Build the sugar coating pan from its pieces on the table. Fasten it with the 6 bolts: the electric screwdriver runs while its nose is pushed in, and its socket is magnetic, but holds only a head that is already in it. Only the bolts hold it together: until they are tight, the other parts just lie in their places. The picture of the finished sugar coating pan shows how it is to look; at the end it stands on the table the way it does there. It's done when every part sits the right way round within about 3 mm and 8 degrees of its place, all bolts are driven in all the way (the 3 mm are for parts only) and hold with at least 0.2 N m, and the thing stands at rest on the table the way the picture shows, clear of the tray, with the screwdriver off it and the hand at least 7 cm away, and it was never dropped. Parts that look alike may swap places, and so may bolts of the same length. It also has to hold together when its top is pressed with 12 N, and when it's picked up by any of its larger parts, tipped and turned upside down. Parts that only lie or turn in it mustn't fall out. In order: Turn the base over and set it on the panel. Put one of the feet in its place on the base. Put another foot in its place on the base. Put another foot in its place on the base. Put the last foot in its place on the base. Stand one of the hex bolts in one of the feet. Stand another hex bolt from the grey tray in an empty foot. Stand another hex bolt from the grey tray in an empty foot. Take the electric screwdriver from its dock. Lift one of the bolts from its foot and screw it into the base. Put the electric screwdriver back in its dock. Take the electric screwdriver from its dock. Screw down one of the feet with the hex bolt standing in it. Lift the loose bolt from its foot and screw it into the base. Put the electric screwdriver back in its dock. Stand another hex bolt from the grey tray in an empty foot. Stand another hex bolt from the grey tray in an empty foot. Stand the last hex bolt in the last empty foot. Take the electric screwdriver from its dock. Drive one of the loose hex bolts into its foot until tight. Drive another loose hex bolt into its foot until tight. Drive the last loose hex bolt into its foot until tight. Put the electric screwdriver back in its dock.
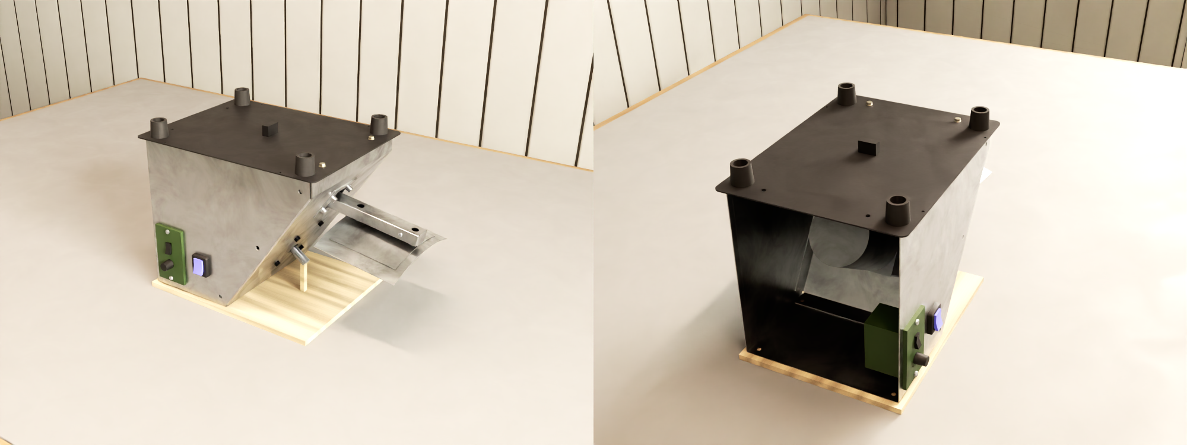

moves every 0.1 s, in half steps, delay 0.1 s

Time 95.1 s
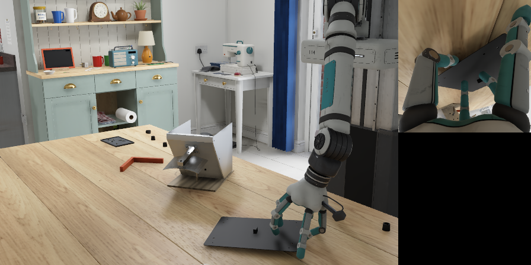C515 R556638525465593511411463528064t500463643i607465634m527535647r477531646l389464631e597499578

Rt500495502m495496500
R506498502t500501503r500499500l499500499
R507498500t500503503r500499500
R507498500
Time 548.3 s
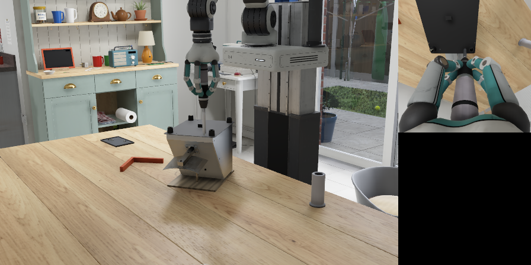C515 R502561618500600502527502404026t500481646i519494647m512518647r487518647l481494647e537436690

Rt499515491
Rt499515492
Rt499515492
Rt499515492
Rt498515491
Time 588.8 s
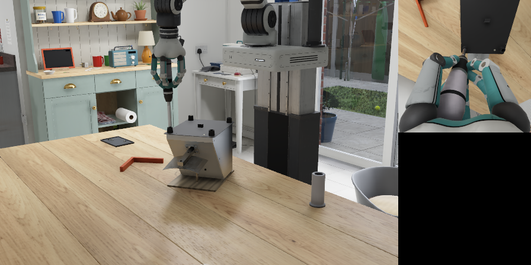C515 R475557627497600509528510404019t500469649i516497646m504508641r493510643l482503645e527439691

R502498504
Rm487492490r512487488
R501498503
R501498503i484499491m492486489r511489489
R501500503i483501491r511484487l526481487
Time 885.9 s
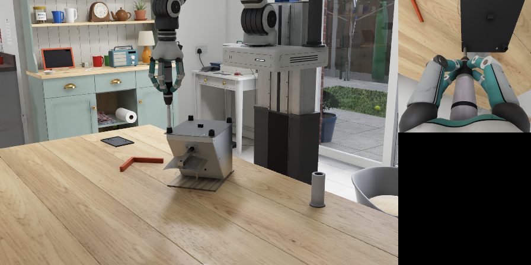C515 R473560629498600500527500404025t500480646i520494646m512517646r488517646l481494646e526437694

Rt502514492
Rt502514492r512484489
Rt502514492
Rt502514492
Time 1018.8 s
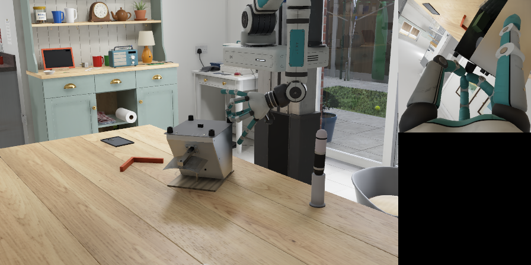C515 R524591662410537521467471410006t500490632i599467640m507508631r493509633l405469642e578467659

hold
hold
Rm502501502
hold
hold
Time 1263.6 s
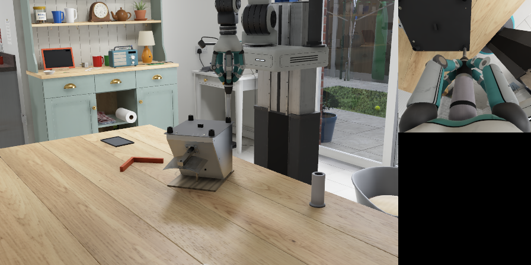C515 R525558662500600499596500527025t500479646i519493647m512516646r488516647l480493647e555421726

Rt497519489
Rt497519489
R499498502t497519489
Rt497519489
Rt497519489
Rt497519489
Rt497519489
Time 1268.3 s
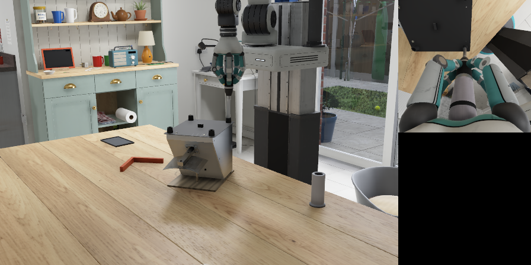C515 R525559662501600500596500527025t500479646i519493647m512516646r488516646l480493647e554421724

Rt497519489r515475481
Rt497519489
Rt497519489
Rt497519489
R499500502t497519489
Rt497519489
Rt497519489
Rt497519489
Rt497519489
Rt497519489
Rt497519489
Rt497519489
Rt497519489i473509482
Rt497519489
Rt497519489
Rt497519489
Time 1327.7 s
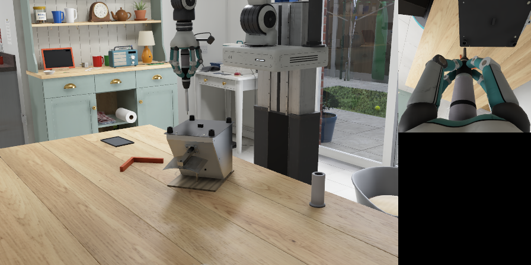C515 R487554676500600501404500472025t500479646i519493647m512516646r488516646l480493647e545423723

Rt497519489
Rt497519489
Rt497519489
Rt497519489
Rt497519489
Rt497519489
Rt497519489l530507480
Rt497519489
Rt497519489
Rt497519489l530508480
Rt497519489
Rt497519489
Rt497519489
Rt497519489
Rt497519489
Rt497519489
Rt497519489
Rt497519489
Rt497519489
Rt497519489
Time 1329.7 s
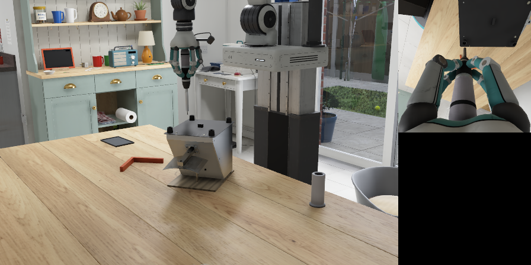C515 R487554676500600501404500472025t500479646i519493647m512516646r488516646l480493647e545423723

Rt497519489
Rt497519489
Rt497519489
Rt497519489
Rt497519489
Rt497519489
Rt497519489
Rt497519489
Rt497519489
Rt497519489
Rt497519489
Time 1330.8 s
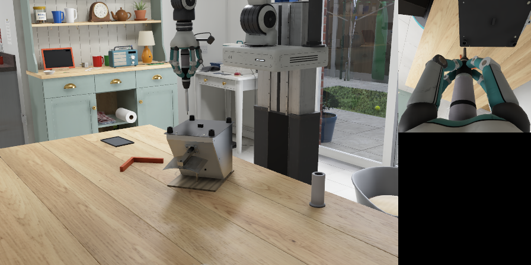C515 R487554676500600501404500472025t500479646i519493647m512516646r488516646l480493647e545423723

Rt497519489
Rt497519489
Rt497519489
Rt497519489
Rt497519489
Rt497519489
Rt497519489
Rt497519489
Rt497519489
Rt497519489
Rt497519489
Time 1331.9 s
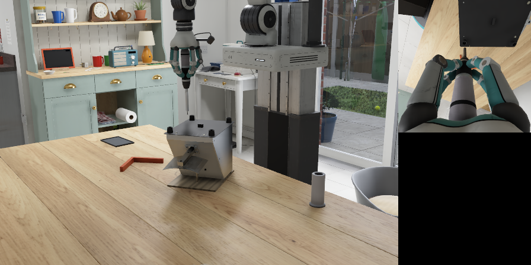C515 R487554676500600501404500472025t500479646i519493647m512516646r488516646l480493647e545423723

R503496502t497519489i473507483
R517496500t497519489
R529498496t497519489
R524506497t497519489
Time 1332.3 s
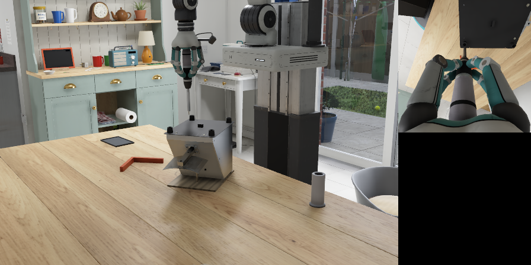C515 R490554675500600501404500472025t500478646i519493647m512516646r488516646l480493647e546422724

R510514500500502500500t497519489
R499514502t497519489m487482486
Rt497519489
R499500502t497519489
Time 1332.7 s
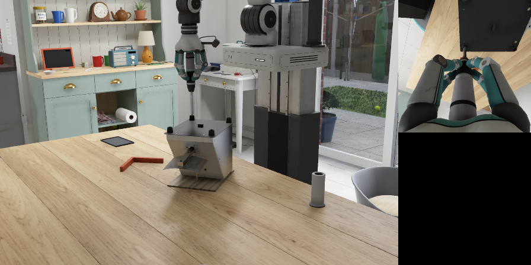C515 R491557674500600501404500473025t500478646i519493647m512516646r488516646l480493647e545423722

Rt497519489i473508483
Rt497519489
Rt497519489
Rt497519489
Rt497519489
Rt497519489
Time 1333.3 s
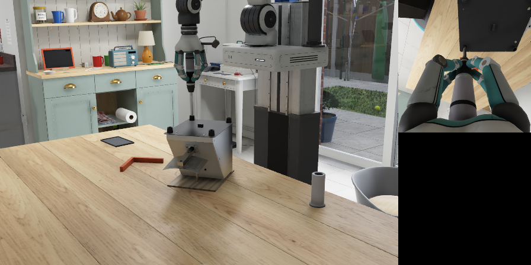C515 R491558674500600501404500473025t500478646i519493647m512516646r488516646l480493647e545423722

Rt497519489
Rt497519489
Rt497519489
R501500506t497519489
Rt497519489
R499500504t497519489
Rt497519489
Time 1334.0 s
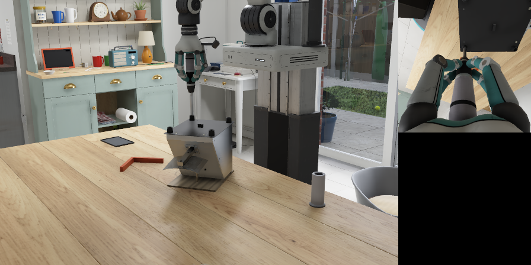C515 R491558674500600501404500473025t500478646i519493647m512516646r488516646l480493647e545423722

R501500503t497519489
Rt497519489
Rt497519489
R501498503t497519489
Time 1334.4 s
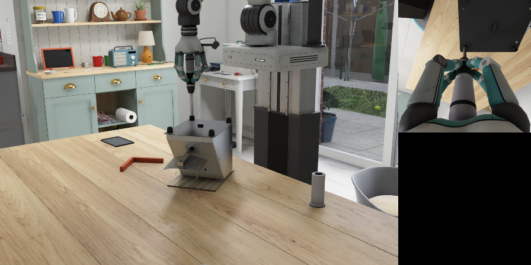C515 R491559674500600501404500473025t500478646i519493647m512516646r488516646l480493647e544423721

Rt497519489
Rt497519489
Rt497519489
Rt497519489
Rt497519489
Rt497519489
Rt497519489
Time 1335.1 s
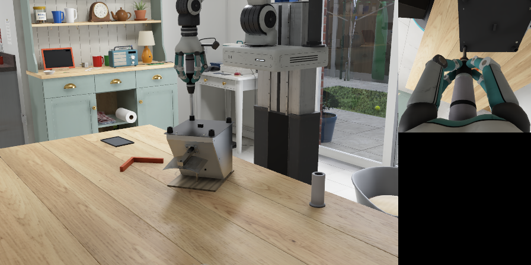C515 R491559674500600501404500473025t500478646i519493647m512516646r488516646l480493647e544423721

Rt497519489
Rt497519489
R501498503t497519489m486482487
Rt497519489
Rt497519489
R498498503t497519489
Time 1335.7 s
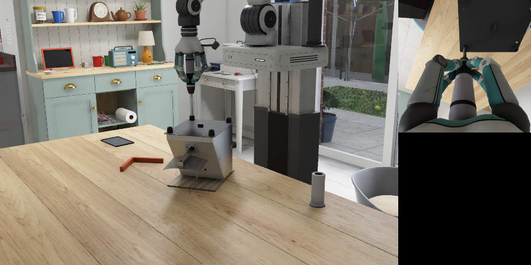C515 R491559674500600501404500473025t500478646i519493647m512516646r488516646l480493647e544423721

Rt497519489
R496496502t497519489
R496498502t497519489
R496500502t497519489
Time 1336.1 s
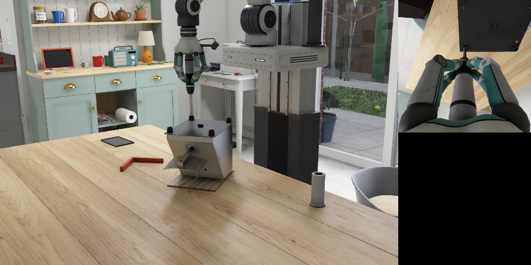C515 R490559674500600501404500473025t500478646i519493647m512516646r488516646l480493647e543423721

Rt497519489l530509480
Rt497519489
Rt497519489
Rt497519489
Rt497519489l530508480
Rt497519489
Rt497519489
Rt497519489
Rt497519489
Rt497520489
R501500503t497520489
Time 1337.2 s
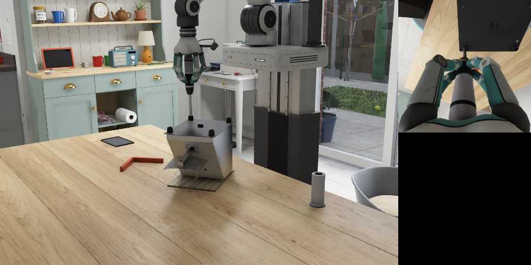C515 R490560674500600501404500473025t500479646i519493647m512516646r488516646l480493647e543423721

Rt497519489
R501500503t497519489
Rt497519489
Rt497519489
Rt497519489
R499498504t497519489
Rt497519489
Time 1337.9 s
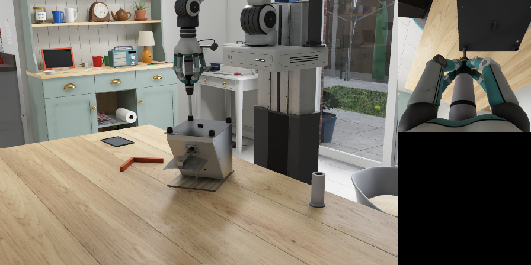C515 R490560674500600501404500473025t500479646i519493647m512516646r488516646l480493647e543423720

Rt497519489
Rt497519489
Rt497519489
Rt497520489
Rt497520489
Rt497519489
Rt497519489
Rt497519489
Rt497520489
R502496504t497520489
R504496505t497520489
Rt497519489r515476483
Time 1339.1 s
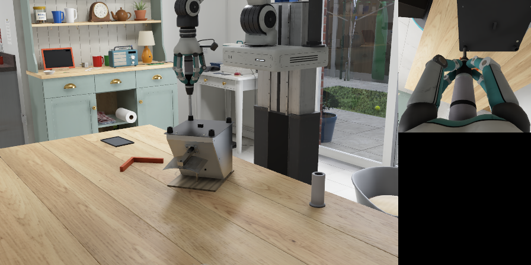C515 R490560674500600501404500473025t500479646i519493647m512516646r488516646l480493647e543423721

R499498504t497519489
Rt497519488
R498498503t497520488r515476482
R497500501t497519488
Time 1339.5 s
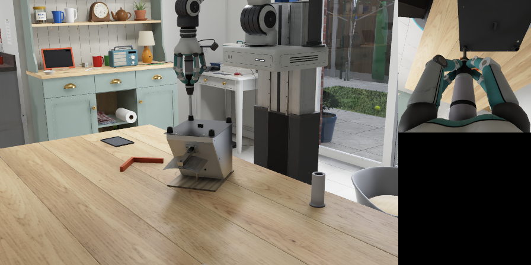C515 R490560675500600501404500473025t500479646i519493647m512516646r488516647l480493647e543423721

R500500500t497519489
R503500499t497519489
Rt497519489
R503500502t497519489
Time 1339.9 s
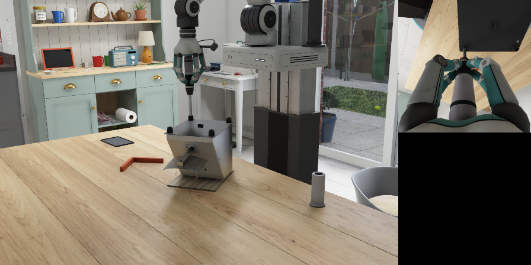C515 R490560674500600501404500473025t500479646i519493647m512516646r488516647l480493647e542423720

Rt497519489
R504498505t497519489r515476483
R503498507t497519489
R500500507t497519489
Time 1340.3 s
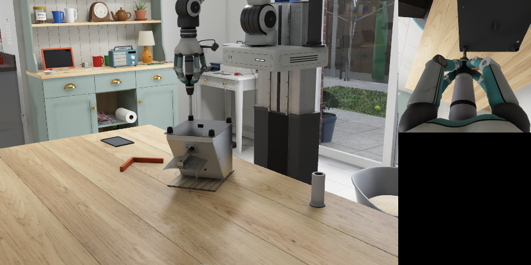C515 R490560674500600501404500473025t500479646i519494647m512516646r488516647l480493647e543423720

R497500508t497519489
R497500505t497519489r515476482
R496500502t497519489m486482486
R496498499t497519489
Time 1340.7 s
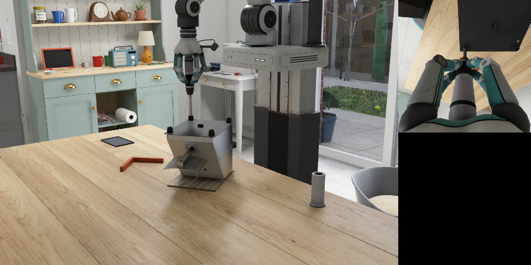C515 R490560675500600500404500473025t500479646i519493647m512516646r488516647l480493647e543423721

R498498496t497519489
R502500497t497519489
R506500499t497519489
R506500502t497519489
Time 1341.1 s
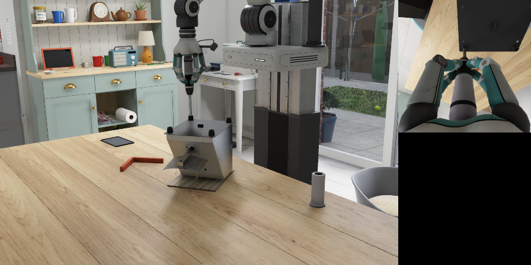C515 R490560674500600501404501473025t500479646i519494647m511516646r488516647l480493647e542423720

R507500505t497519489r515477483
R504500508t497519489
R502498508t497519489
R498498506t497519489
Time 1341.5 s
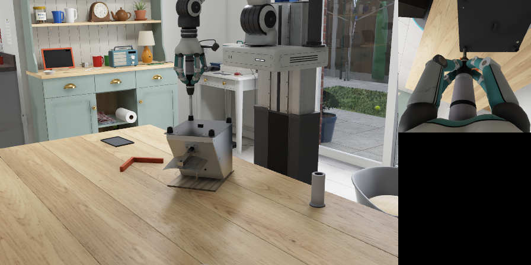C515 R491560674499600501404500473025t500479646i519494647m511516646r488516647l480493647e543423721

R496500502t497519489
Rt497519489r515476482
Rt497519489
Rt497519489
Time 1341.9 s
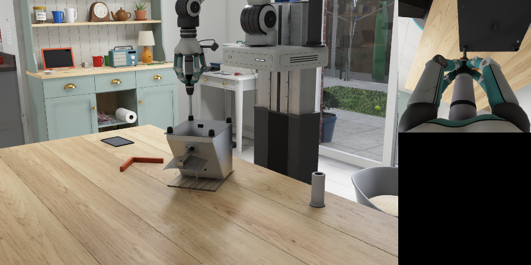C515 R490560675500600501404500473025t500479646i519494647m512516646r488516647l480493647e543423721

Rt497519489
Rt497519489
Rt497519489
Rt497519489
Rt497519489
Rt497519489
R501502503t497519489
R501504503t497519489m487481487
R501504503t497519489
R501504503t497519489
R501504503t497519489
